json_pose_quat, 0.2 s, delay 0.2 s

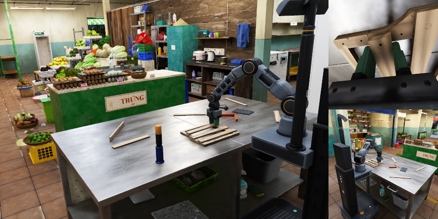R 555 114 803, -1 -1 -100, -100 -1 1, 33. Base. Camera -688 1337 1415, 80 -53 -28, -56 -83 -4
{"arm": {"position": [0.555, 0.114, 0.803], "rotation": [0.005, 0.709, -0.705, 0.001], "gripper": 0.033}, "base": [0.000, 0.000, 0.000]}

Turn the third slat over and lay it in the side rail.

{"arm": {"position": [0.555, 0.114, 0.795], "rotation": [0.004, 0.709, -0.705, 0.001], "gripper": 0.000}}
